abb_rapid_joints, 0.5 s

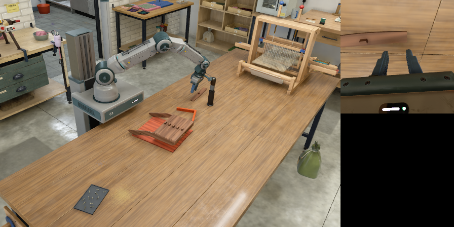R joints -49 57 17 72 -6 60 54, 343 535 835, -21 -3 -98, 15 -99 0, 36. Torso joints 506. Base. Camera 1355 -1029 1863, -51 66 -55, 77 63 4
MoveAbsJ [-49.2,57.0,17.0,72.1,-5.6,60.2,54.2], vmax, fine, tool0;
g_MoveTo 35.7;
Set_torso [506.0];
Set_base [0.0,0.0,0.0];

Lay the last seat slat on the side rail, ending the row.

MoveAbsJ [-56.1,72.4,16.9,42.7,-4.5,74.3,56.0], vmax, fine, tool0;
